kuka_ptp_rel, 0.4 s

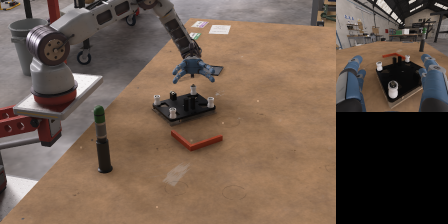R joints -52 69 80 -60 107 -116, 762 268 108, 32 -95 0, -95 -32 0, 126, tips 19 -74 147, 18 74 147, -18 73 147, -18 -73 147. Torso joints 375. Base. Camera 1272 -1524 928, -29 84 -46, 95 31 -4

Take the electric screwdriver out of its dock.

PTP_REL {A1 1.15, A2 -4.97, A3 5.55, A4 0.93, A5 -1.13, A6 2.14}
GRIP(110.6)
SET_thumb({thumb_x 0.0, thumb_y 12.9, thumb_z 0.1})
SET_index({index_x 0.0, index_y -12.1, index_z 0.3})
SET_middle({middle_x 0.0, middle_y -12.0, middle_z 0.3})
SET_ring({ring_x 0.0, ring_y 12.1, ring_z 0.3})
